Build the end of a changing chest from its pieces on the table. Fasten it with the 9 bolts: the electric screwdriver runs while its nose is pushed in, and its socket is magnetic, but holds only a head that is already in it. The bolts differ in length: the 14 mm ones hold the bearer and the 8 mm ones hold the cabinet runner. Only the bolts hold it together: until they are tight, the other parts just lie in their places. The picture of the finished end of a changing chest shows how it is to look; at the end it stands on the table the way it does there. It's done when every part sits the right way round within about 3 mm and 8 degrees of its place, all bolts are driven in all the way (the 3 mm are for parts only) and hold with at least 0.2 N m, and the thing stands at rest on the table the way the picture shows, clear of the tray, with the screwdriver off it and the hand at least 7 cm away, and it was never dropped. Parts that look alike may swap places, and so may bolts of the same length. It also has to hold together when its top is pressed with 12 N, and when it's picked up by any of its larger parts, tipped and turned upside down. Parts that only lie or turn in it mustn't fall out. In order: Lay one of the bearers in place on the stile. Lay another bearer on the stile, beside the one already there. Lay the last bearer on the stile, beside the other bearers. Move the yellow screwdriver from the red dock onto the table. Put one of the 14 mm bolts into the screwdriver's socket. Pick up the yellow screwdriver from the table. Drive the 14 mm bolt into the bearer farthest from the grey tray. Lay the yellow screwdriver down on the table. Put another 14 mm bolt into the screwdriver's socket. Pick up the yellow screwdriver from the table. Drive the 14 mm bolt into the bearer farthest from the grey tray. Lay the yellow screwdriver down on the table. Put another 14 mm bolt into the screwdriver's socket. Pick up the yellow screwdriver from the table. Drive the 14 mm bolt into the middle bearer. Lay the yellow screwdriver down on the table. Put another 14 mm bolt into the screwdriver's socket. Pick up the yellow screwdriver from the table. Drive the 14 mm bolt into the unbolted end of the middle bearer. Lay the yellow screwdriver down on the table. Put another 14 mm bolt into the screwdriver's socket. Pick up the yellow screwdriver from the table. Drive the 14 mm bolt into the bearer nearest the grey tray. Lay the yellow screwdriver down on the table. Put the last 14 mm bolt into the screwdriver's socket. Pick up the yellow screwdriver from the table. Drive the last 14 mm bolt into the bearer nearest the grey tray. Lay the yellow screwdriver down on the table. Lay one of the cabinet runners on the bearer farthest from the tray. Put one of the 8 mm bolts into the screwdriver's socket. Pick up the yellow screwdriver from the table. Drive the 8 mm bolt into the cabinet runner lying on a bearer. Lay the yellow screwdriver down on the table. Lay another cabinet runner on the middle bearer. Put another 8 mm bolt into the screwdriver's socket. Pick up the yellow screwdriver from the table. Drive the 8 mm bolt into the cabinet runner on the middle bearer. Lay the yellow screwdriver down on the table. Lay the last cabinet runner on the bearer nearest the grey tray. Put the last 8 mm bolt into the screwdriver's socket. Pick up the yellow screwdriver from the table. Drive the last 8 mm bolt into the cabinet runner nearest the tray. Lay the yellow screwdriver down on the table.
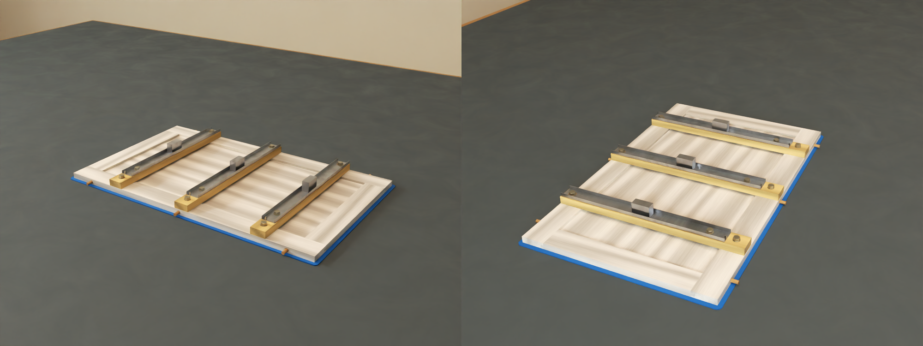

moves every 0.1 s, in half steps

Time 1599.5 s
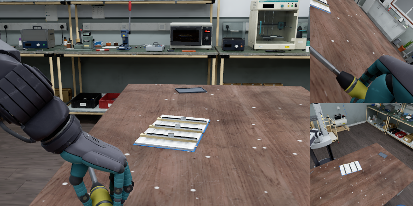C515 R474576378501600500594500535028t514523622i520565623m504566623r487565620l472561608e433522383

R515494528496496498500t499531488i501480495
R526492549492492498500t499530489i501482495m501493497r501494498
R535490567490490497500t500529490i500484496m501494498
R540488579489488495500i500487497m500495499r501495499
R540486584489488495500t501529490i499488497
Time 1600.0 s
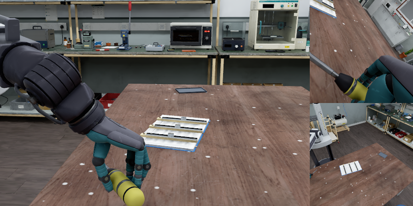C515 R482574394504600492590500543028t512521622i522563623m504565623r488565620l472561608e438521397

R542486584489488495500r500495499
R540488584489488495500t502528491i499488497
R540490584489486495500r500494498l499499500
R540490585489486495500
R540488585488488492500t503527491
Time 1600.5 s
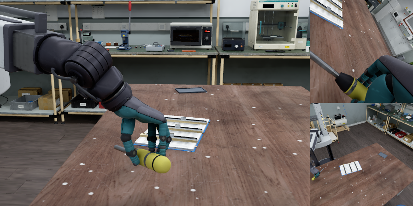C515 R493572416510598482585501553028t513521622i521563623m503565623r487565620l472561608e445518418

R540488585488488492500m501496498r500496499
R538488584490488493500
R538488584491486491500l501500500
R535488585491486491500
R534490587490488493500
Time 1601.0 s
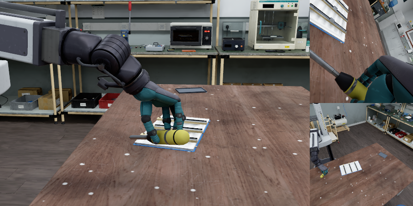C515 R503569439520594473578501563028t514521622i521563623m504565622r487565620l472561608e450517438

R534490587492488494500t503527491
R534488587493488492500
R535488590491486491500
R534486592491486491500
R532484591491488491500
